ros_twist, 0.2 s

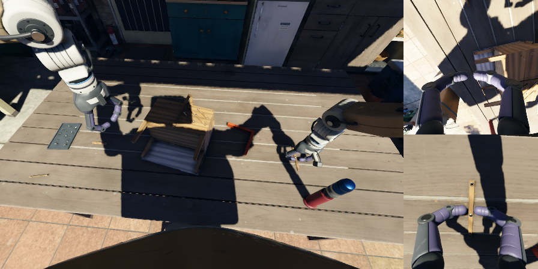R 417 -409 -2, 0 0 -100, 9 100 0, 12, tips 0 -15 129, 0 13 129. L 419 281 251, 0 1 -100, 89 -46 0, 9, tips 0 13 130, 0 -12 130. Base. Head 0 55. Camera 91 -1 665, 57 0 -82, 0 -100 0

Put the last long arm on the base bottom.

right_twist: {linear: {x: 0.000, y: 0.001, z: -0.006}, angular: {x: 0.00, y: 0.00, z: 0.00}}
right_gripper: {position: 0.009}
right_thumb: {thumb_x: 0.000, thumb_y: 0.006, thumb_z: 0.002}
right_index: {index_x: 0.000, index_y: 0.000, index_z: 0.000}
left_twist: {linear: {x: 0.000, y: 0.000, z: 0.000}, angular: {x: 0.00, y: 0.00, z: 0.00}}
left_gripper: {position: 0.009}
left_thumb: {thumb_x: 0.000, thumb_y: 0.000, thumb_z: 0.000}
left_index: {index_x: 0.000, index_y: 0.000, index_z: 0.000}
cmd_vel: {linear: {x: 0.000, y: 0.000}, angular: {z: 0.00}}
head: {pan: 0.00, tilt: 0.00}
